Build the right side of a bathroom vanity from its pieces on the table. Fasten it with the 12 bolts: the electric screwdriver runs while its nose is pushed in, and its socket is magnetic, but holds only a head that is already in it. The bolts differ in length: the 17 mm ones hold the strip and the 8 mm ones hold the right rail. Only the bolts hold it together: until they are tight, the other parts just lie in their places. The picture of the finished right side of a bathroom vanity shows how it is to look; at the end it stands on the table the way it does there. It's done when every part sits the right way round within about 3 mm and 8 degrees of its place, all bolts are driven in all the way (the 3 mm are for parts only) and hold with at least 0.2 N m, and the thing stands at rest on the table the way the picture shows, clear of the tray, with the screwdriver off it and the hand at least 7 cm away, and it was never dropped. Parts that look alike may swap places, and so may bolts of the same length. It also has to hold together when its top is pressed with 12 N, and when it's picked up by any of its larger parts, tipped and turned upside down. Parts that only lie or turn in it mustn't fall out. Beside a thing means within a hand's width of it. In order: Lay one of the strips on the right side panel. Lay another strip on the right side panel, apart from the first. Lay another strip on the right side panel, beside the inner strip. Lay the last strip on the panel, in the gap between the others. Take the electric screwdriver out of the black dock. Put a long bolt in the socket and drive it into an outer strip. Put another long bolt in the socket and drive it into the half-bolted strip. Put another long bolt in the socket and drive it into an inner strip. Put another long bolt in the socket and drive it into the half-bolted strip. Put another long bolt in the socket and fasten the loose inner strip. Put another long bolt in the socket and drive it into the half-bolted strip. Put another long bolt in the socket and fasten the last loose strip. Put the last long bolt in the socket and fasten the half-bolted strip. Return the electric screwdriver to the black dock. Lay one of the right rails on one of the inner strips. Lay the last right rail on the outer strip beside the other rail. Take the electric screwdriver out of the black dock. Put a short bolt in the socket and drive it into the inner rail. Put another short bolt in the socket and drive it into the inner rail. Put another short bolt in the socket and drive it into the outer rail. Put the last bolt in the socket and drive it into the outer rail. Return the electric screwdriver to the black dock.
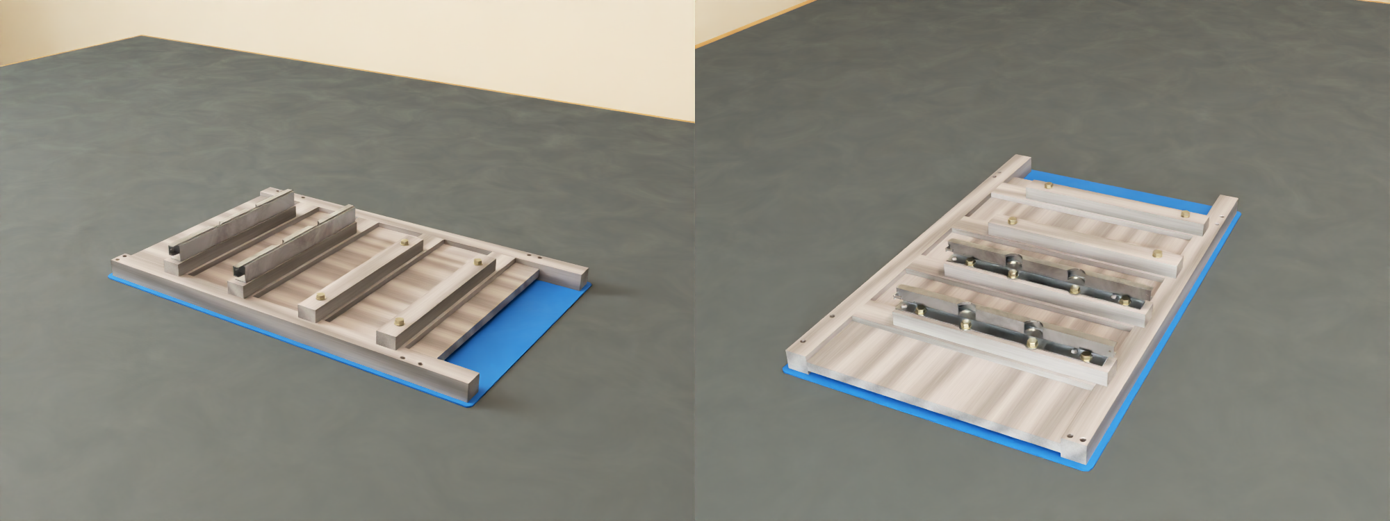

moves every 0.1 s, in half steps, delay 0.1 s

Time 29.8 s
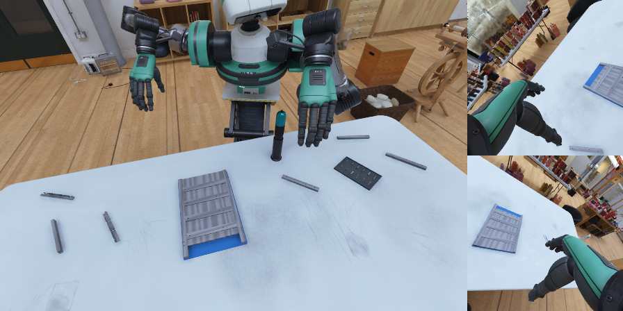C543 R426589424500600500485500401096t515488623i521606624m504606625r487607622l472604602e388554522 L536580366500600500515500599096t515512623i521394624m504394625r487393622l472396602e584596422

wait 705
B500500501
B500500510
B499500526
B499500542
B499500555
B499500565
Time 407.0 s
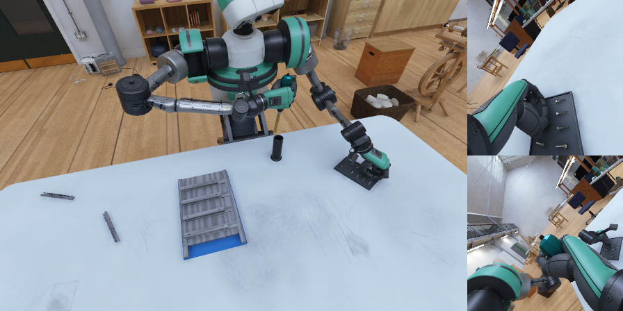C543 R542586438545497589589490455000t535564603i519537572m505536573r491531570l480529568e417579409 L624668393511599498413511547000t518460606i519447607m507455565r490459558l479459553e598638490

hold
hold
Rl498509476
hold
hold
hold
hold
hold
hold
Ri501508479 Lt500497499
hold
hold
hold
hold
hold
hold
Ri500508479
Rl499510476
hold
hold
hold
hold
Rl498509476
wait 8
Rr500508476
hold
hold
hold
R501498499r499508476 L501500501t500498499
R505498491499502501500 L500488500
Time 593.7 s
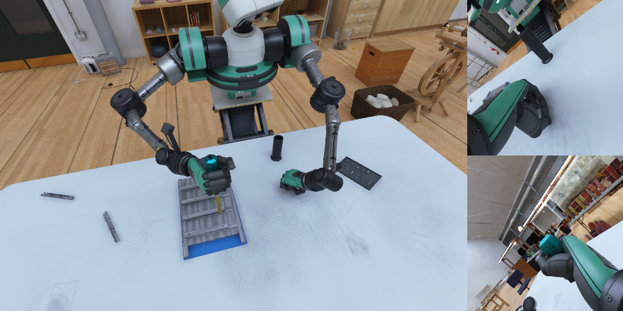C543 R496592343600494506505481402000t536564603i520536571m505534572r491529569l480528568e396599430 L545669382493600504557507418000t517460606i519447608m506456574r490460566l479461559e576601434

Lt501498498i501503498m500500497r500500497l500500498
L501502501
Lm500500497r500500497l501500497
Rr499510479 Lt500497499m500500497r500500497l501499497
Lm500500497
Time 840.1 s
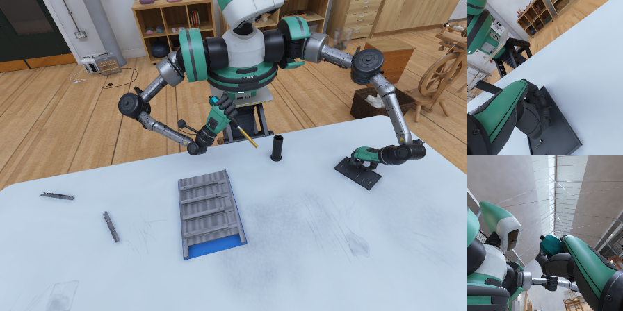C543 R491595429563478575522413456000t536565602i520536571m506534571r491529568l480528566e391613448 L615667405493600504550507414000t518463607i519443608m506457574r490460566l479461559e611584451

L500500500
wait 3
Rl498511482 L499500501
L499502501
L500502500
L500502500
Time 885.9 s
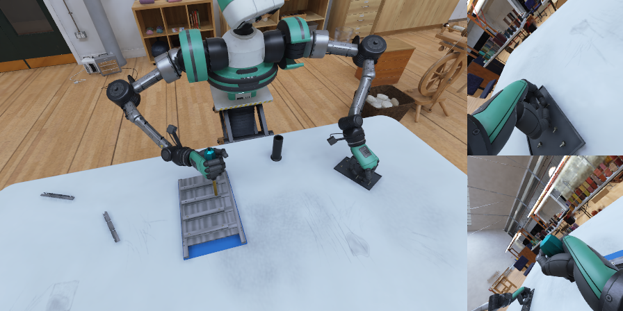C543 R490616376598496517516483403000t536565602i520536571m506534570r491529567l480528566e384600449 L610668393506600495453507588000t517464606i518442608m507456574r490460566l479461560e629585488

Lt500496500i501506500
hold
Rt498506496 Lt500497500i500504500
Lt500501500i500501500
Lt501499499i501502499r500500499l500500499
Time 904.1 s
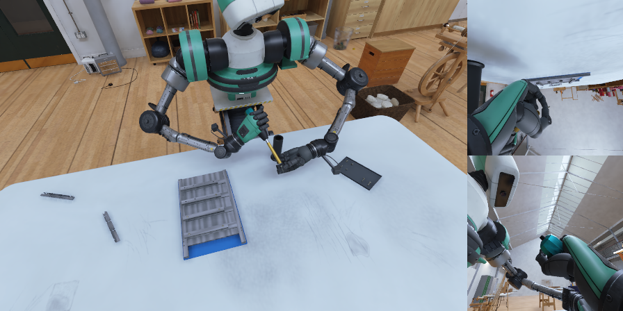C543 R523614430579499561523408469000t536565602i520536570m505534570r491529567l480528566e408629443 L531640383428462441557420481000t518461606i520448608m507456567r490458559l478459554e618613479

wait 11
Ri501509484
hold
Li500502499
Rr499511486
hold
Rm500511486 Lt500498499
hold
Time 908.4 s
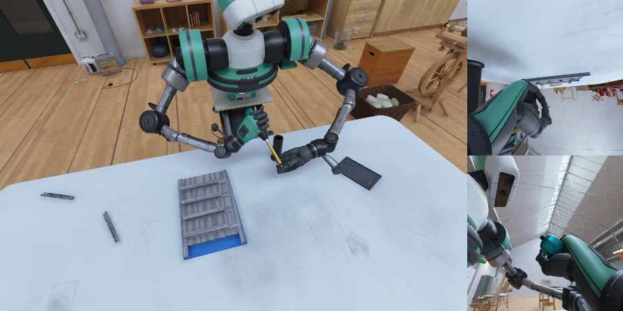C543 R523614430579499561523408469000t536565602i520536571m506534570r491530567l480529566e408629443 L531639383428462441557420481000t518461606i519448608m507456567r490458559l478459554e618612479

L500498503t500494497m500500497l500499498
L500496506500502503500m500500497r500499498l500499498
L500496508m500500498r500499498
L500498508501502501500
L502498507501502501500m500499499
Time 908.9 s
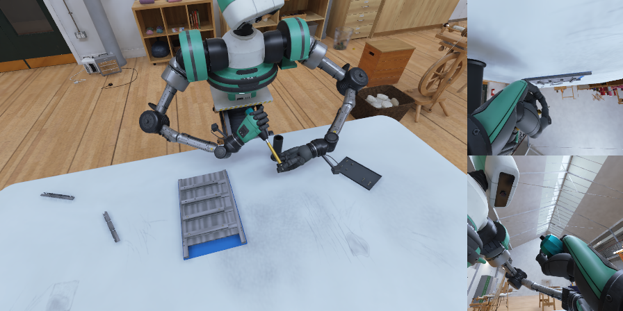C543 R523614430579499561523408469000t536565602i520536571m506534570r491530567l480529566e408629443 L531639384428462442558421480000t518460606i519448608m507456563r490457556l478458552e618613480

L502496507501502501500
L500496508
L497496509
hold
Rm499511486 L496496502
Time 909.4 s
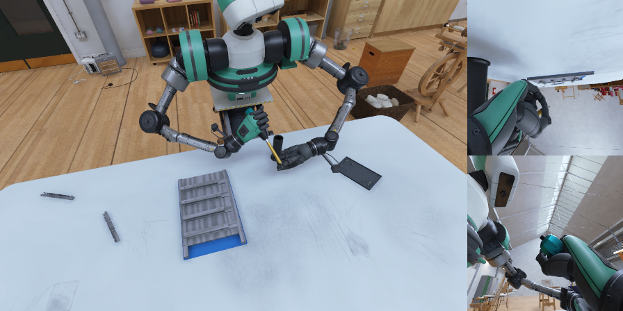C543 R523614430579499561523408469000t536565602i520536571m506534570r491530567l480529566e408629443 L531639386428462442558422479000t518460606i519448608m507455563r490457556l478458551e619612481

hold
L494498500
Rt498505497 L496496502
Rm500511486
L499496501
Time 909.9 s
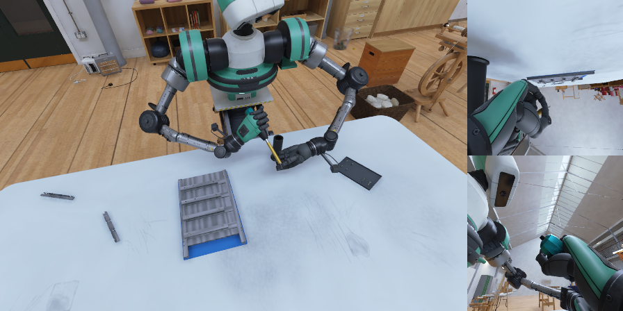C543 R523614430579499561523408469000t536565602i520536571m505534570r491530567l480529566e407629443 L531638386428462442559422479000t518461606i519448608m507455563r490457556l478458551e619612481

L497498500
L497498500507498495500
R500498500l498510481 L499498501515496487500
L500496503519496482500
L500496503519496482500
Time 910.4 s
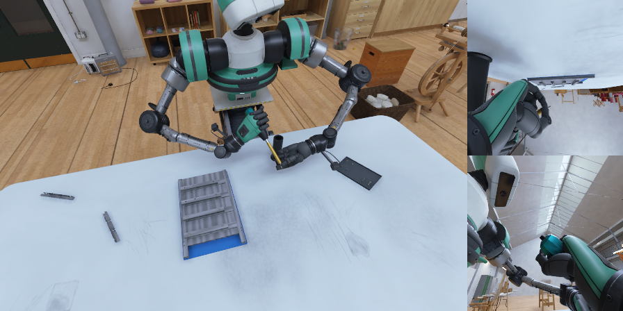C543 R523614430579499561523408469000t536565602i520536571m505534570r491530567l479528566e407629443 L530638386427470439554420474000t518461606i519448608m507455563r490457556l478458551e620609480

L500496503518502478500e512446476
L501496501519512474500
Rl499511481 L503496500520518472500
L500500500520518472500
L499498499519518471500
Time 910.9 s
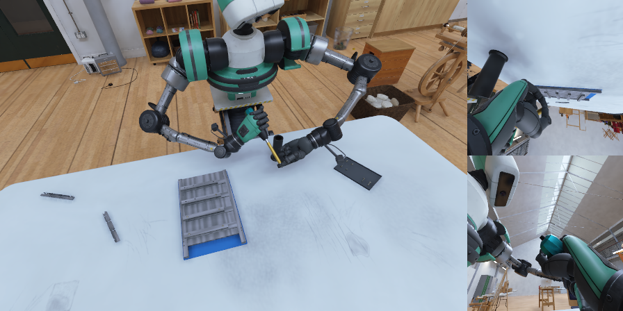C543 R523614430579499561523408469000t536565602i520536571m505534570r491530567l479528566e407629443 L530639386419496442534416457000t517461606i519448608m507455563r490457556l478458551e622597473

L499498499519518471500
L499496499519518471500
L499496499517518472500
L499496499517518472500
L499496499519518471500
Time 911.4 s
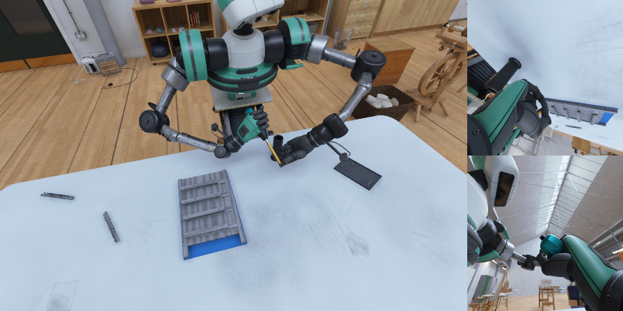C543 R523614430580499561523408469000t536565602i520536571m505534570r491530567l480528566e407629443 L530640387414526457505419441000t517461606i519448608m507455563r490457556l478458551e619589462

L500496500519518471500
Rt498506497 L500496500517518472500
Rm500511486 L499496501517520472500
L497498500517520472500
L497498500516518471500
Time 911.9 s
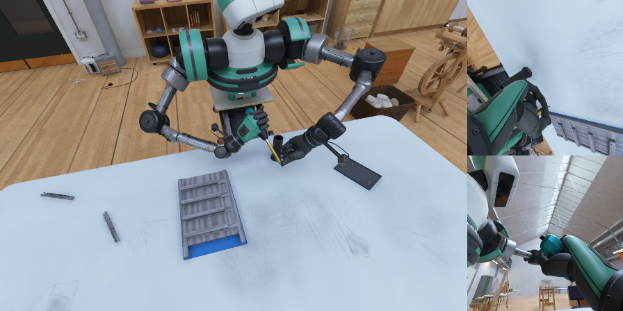C543 R523614430579499561523408469000t536565602i520536571m505534570r491530567l480528566e408629443 L531640387418553477475432431000t517461606i519448608m507455563r490457556l478458551e611582450

L497498500516518471500t501494497
L496498499516518471500e445474454
L496498499516518471500
L497496500506508476500
L499496501495496482500
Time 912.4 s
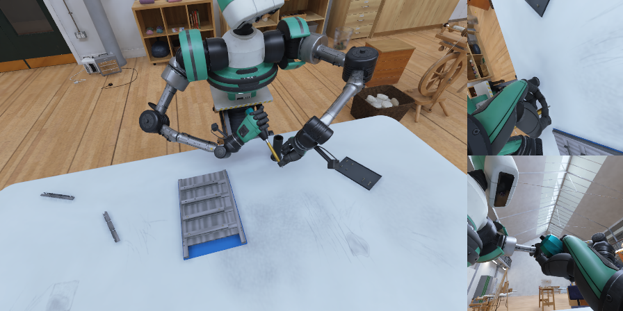C543 R523614430579499561523408468000t536565602i520536571m505534570r491530567l480528566e407629443 L531641388433574498449452429000t517460606i519448608m507455563r490457556l478458551e598576439

L501498501492494488500
Rr499511484 L504500501495496493500
hold
L501500499
hold
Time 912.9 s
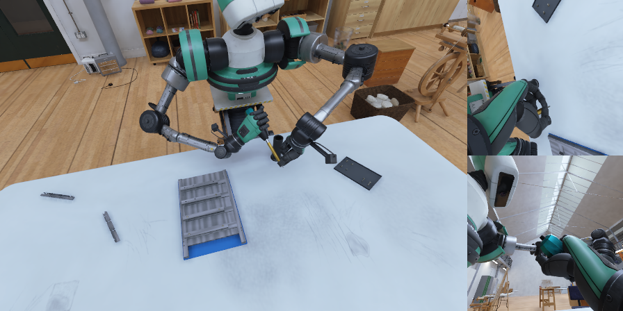C543 R523614430579499561523408469000t536565602i520536570m505534570r491529567l480528566e408629443 L532641387439579492448453429000t517460606i519448608m507455563r490457556l478458551e597574438

hold
hold
hold
Rt498507496r498511485
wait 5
Rt498507495r499511485 Li501506497
hold
hold
hold
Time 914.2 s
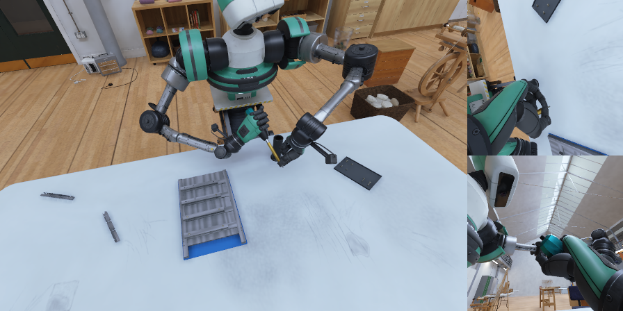C543 R523614430579499561523408469000t536565602i520536570m505534570r491529567l480528566e408629443 L532641387439579492448453429000t517460606i520448608m507455563r490457556l478458551e597574438

hold
Rt498506496
Lt502494496
hold
hold
hold
Rt498506497
hold
hold
hold
hold
hold
hold
hold
hold
Rt497506496
hold
hold
hold
hold
hold
Rt498505497
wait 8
Rl499510480
hold
hold
hold
hold
hold
Li501505497
L500500500t501497498i500502498
Lt500501500i499500500
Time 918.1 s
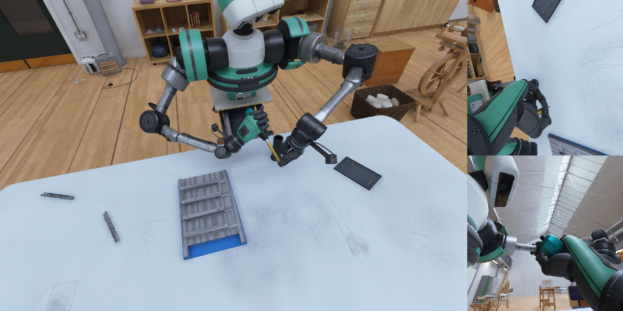C543 R523614430579499561523408469000t536565602i520536570m505534570r491529567l480528566e408629443 L532641387439579492448453429000t517461606i520449608m507455563r490457556l478458551e597574438

Rl499511481 Li500499500
Lt500502500i500498500
Rr499511486 Lt500503500i500497500
Lt500504500i499493500m500501505r500500503l500501503
Lt500502500m500501506r500502506
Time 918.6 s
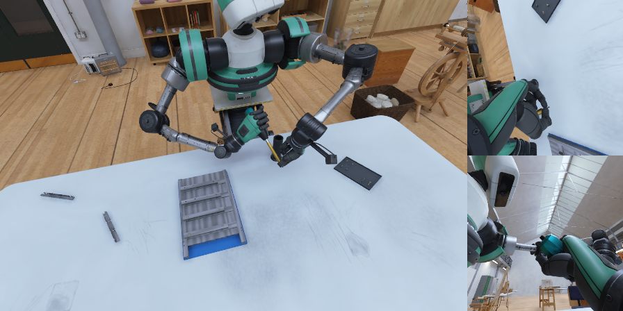C543 R523614430579499561523408469000t536565602i520536570m505534570r491529567l480528566e408629443 L532641387439579492448453429000t517463606i519447608m507455563r490457556l478458551e597574438

Li499496500m500500506r500501504l501503504
Lm500500506r500502505l501501504
Lm499501505r500501504l500500503
Lt500503500i500497500r500502503l500500503
Lm500500502r500500502
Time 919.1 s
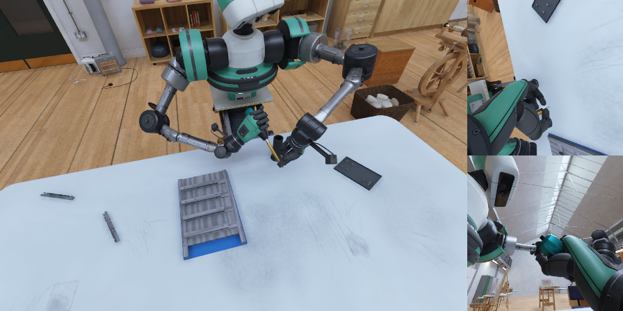C543 R523614430579499561523408469000t536565602i520536570m505534570r491530567l480528566e408629443 L532641387439579492448453429001t517465606i518441608m507456571r490459562l479461556e597574438

Lr500500502
Lm500500501l500500501
L503498500l500500501
L507494498
R497494506 L515490495
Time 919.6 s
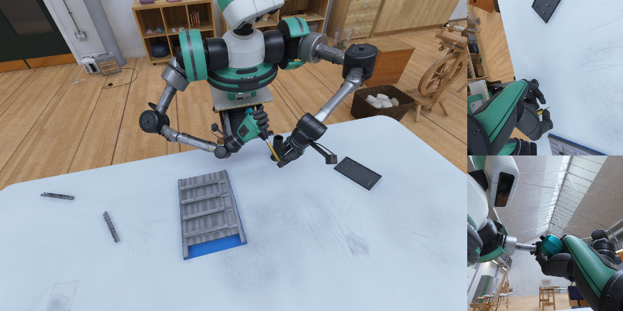C543 R523614430579499561523408469000t536565602i520536570m505534570r491530567l480528566e408629443 L532641387439579493448453429005t517467606i518438608m506457574r490460566l479461559e597574438

R493490510t498506497 L522486491
R489486512500500500500 L529484489
R485486510r498511485 L532482489
R482488499504502501500 L532486492497504500500
R475490485510504504500 L531494496496510499500i499501500
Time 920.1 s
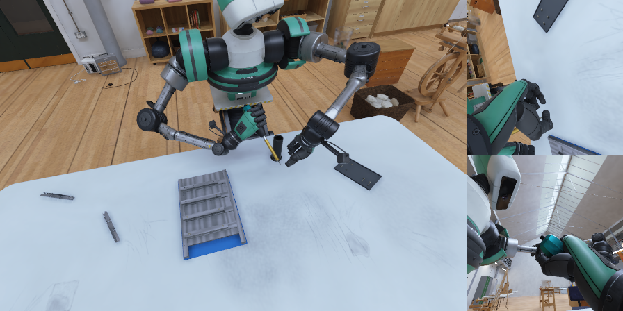C543 R520611432579498561523408468000t536565602i520536570m505534570r491529567l480528566e405628445 L539637385439579492448453429005t517468606i518438608m506457574r490459566l479461559e598573440

R468492470513506507500 L533500500494520495500t500499500i500501500
R459492459516508506500 L537506501491528492500
R454492455519510506500 L538508503490532490500t500498499i500502499
R456490454519512506500 L541510503488534489500t500496498i500504498m500500498r500500498l500500498
R457490455520512508500 L543508504488534489500t501494497i501506497m500500497r500500497l501500497
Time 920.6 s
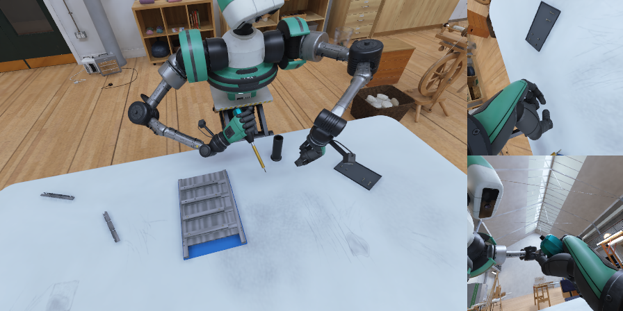C543 R510609422584494554524415453000t536565602i520536570m505534570r491529567l480528566e397622448 L548638385442582500432452446003t517466606i518439608m506457574r490459566l479461559e601572442

R459492453520510508500 L543508504490534490500t501494497i501506497m500500497
R459492453520510508500 L543510501490534490500m500500497r500500497l501499497
R457492452520512508500 L543510501490536490500t500498500i500503500m500500497r500500497
R456490454520512508500 L541508503488536489500t500500501i500500501m500500497l500500498e515488516
R454488452520512508500l498511482 L540508504488534489500t499505503i499496503m500500505r500500504l500501504
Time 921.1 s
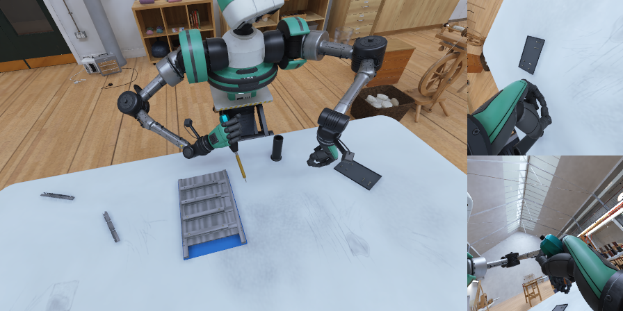C543 R500608411589490545524426437000t536565602i520536570m505534570r491529567l480528566e389612451 L559641385450586508416454472000t518460603i519446605m506457569r491459562l479460555e605570445

R454486452519512506500 L540508504488534489500t499504503m500500503r500500502l500501502
R457488452520512508500r499511485 L543512504490534490500i499498502l500500502
R459488451520510508500 L543508501490534490500m500500502r499500502l500500502
R459490451520510508500 L541508503490534490500m500500503
R456490451520512508500l499511481 L540510504488534489500m500500502
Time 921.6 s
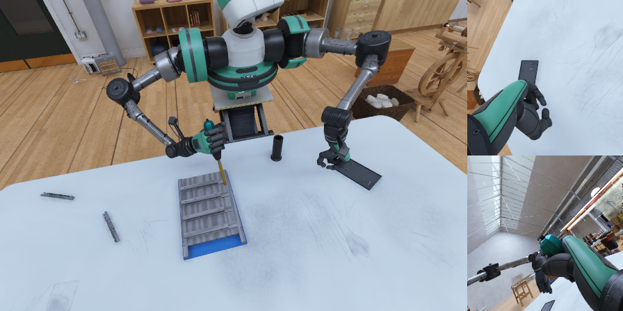C543 R488605396594488533520443420000t536565602i520536570m505534570r491530567l479528566e383600453 L571644386462592514408461507000t517464606i518442608m506457572r490460565l479461558e610569451

R456490454520512508500 L541510506488534489500t500499500m500499501r500500501
R456488454520512508500 L541510506490534490500
R457488452520512508500 L541510503490534490500
R456488454519512509500 L541508503488534489500
R454488455519512509500 L541510503487534491500
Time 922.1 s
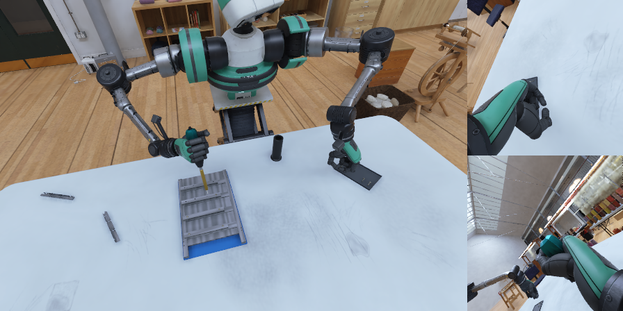C543 R476602383597489520514460409000t536565602i520536570m505534570r491530567l480528566e380586453 L582647387475596515412471539000t517463606i518442608m506456574r490460566l479461560e617569458

R454488455520512508500 L541510503488534492500
R456488454520510508500t498507496 L541510506490534490500
R459494453520510508500 L540508507490534490500
R463498457517510508500 L540508507488534489500
R473510470512508505500 L541510506487534491500
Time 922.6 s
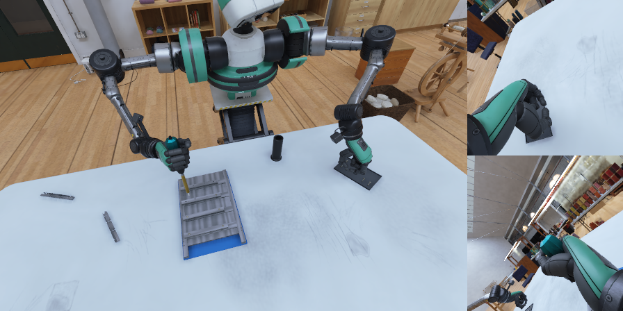C543 R465601370599492509507479403000t536565602i520536570m505534570r491530567l480528566e379573453 L593649388488599511427483567000t517463606i518442608m506456574r490460566l479461560e623570469

R488526483507504504500 L543508504488534492500
R497534494503502503500 L543510504490534490500
R501528499 L543510504490534490500
R501516501 L541510506488534492500
R501506501 L543510507487534491500
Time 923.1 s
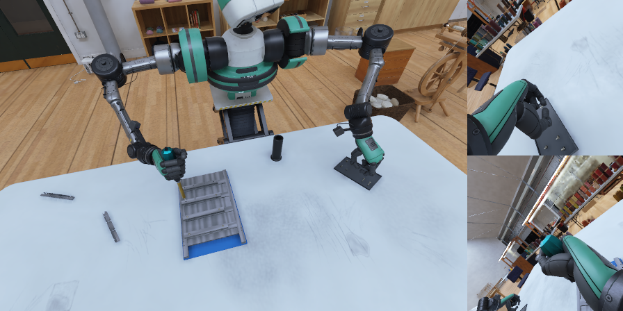C543 R462607367600493506505483402000t536565602i520536570m505534570r491530567l480528566e379578453 L605652388498600504451496587000t517463606i518442608m506456574r490460566l479461560e627573480

R500500500500500503500t497506495 L540514507490532490500
R500498500 L536520506491528492500
L524528503493520496500
L514538502
L504532501499502499500
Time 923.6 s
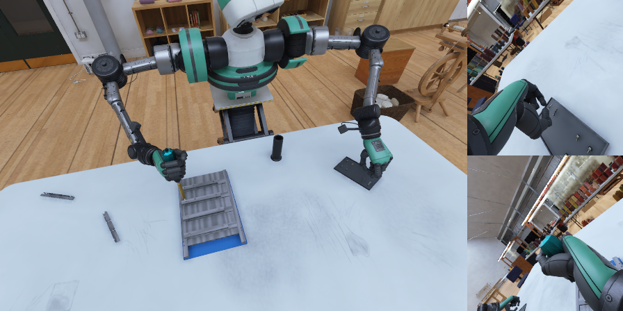C543 R462608367600494506505483401000t536566601i520536570m505534570r491530567l480528566e379579453 L613658389505600495473506596000t517463606i518442608m506456574r490460566l479461560e629576490

Rt498505497
hold
Rt498505498
hold
hold
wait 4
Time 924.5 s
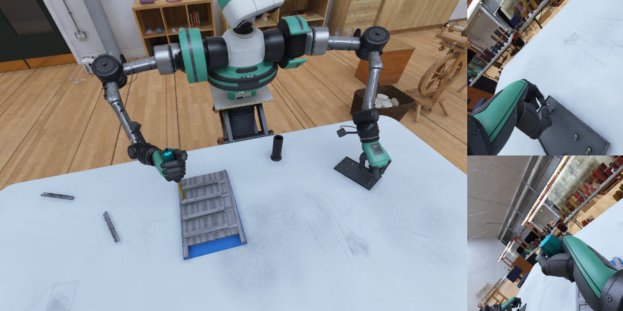C543 R462608367600494506505483402000t536565602i520536570m505534570r491530567l480528566e379579453 L614661389505600495473506596000t517463606i518442608m506456574r490460566l479461560e629577489

hold
hold
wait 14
R500498503
R502502504
R502506504
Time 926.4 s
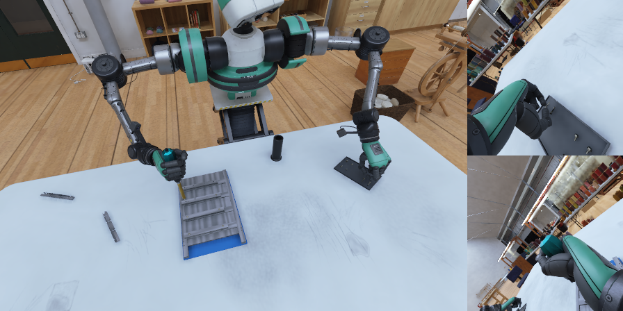C543 R462608367600494506505483402000t536565602i520536570m505534570r491530567l480528566e379578453 L614661389505600495473506596000t517463606i518442608m506456574r490460566l479461560e629577489

R500506503
R499504501
R501504501
R501504501
R501506501
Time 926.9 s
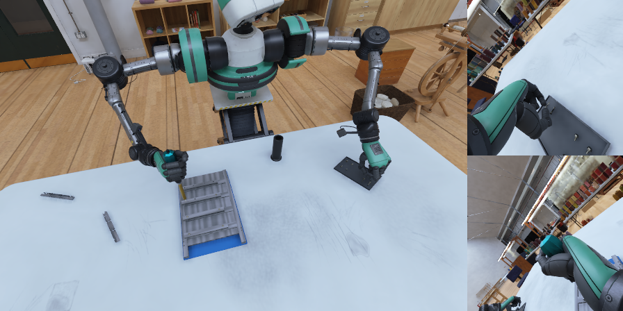C543 R462610368600494506505483402000t536565602i520536570m505534570r491530567l480528566e379580453 L614661389505600495473506596000t517463606i518442608m506456574r490460566l479461560e629577489

R501508501
R501510501
R500510500
R500510500
R500506500
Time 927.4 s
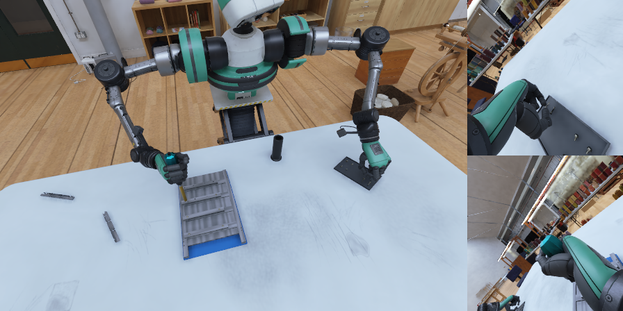C543 R462613367600494506505483402000t536565602i520536570m505534570r491530567l480528566e379583453 L614661389505600495473506596000t517463606i518442608m506456574r490460566l479461560e629577489

R500498500
R500498500
hold
hold
hold
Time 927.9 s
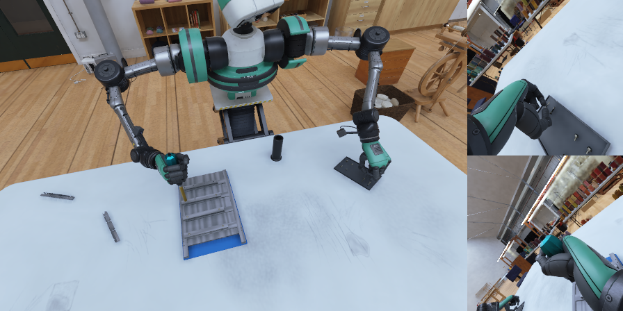C543 R462613367600494506505484401000t536565602i520536570m506534570r491530567l480528566e379583453 L614661389505600495473506596000t517463606i518442608m506456574r490460566l479461560e629577489

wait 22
Rt498506497
hold
hold
R499504501
R501506501
R501510501
hold
R501508499
R503508500t498506496
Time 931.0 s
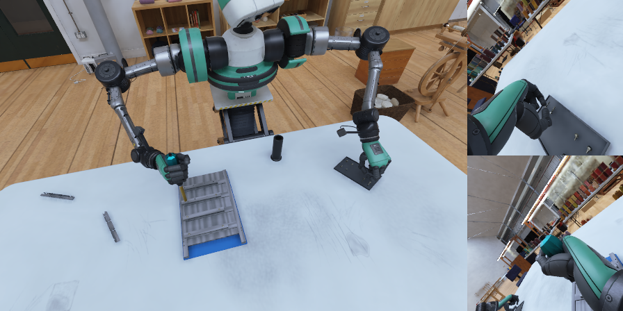C543 R463613368600495506505483402000t536565602i520536570m506534570r491530567l480528566e379584453 L614661389505600495473506596000t517463606i518442608m506456574r490460566l479461560e629577489

hold
R500508500
hold
hold
R500506500
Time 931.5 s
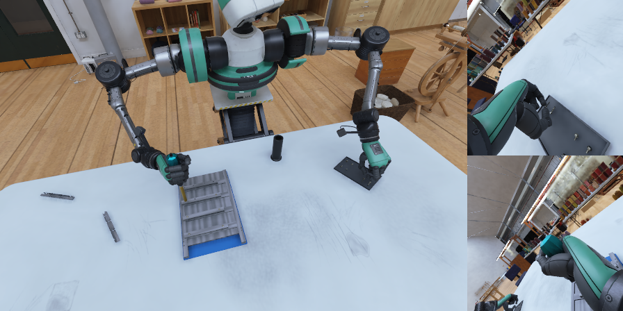C543 R463614368600496506505483402000t536565602i520536570m506534570r491530567l480528566e379584453 L614661389505600495473506596000t517463606i518442608m506456574r490460566l479461560e629577489

hold
hold
R500508500
hold
R500508500
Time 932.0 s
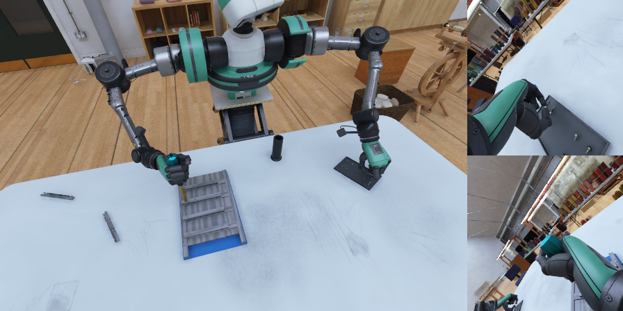C543 R463614368600496506505483402000t536565602i520536570m506534570r491530567l480528566e379584453 L614661389505600495473506596000t517463606i518442608m506456574r490460566l479461560e629577489

R500508500
R499510499m499511486
hold
hold
hold
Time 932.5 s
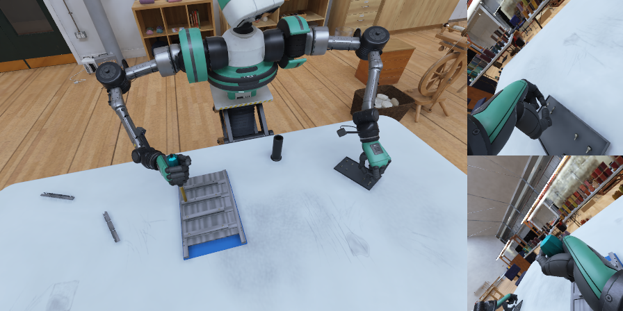C543 R463615368600496506505483402000t536565602i520536570m505534570r491530567l480528566e379585453 L614661389505600495473506596000t517463606i518442608m506456574r490460566l479461560e629577489

R500508500
hold
R499510501m500511486
hold
hold
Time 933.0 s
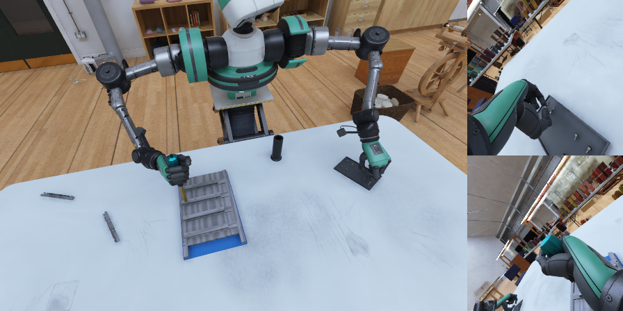C543 R463615368600496506505483402000t536565602i520536570m505534570r491530567l480528566e379585453 L614661389505600495473506596000t517463606i518442608m506456574r490460566l479461560e629577489

hold
hold
R499510499
Ri502510485
hold
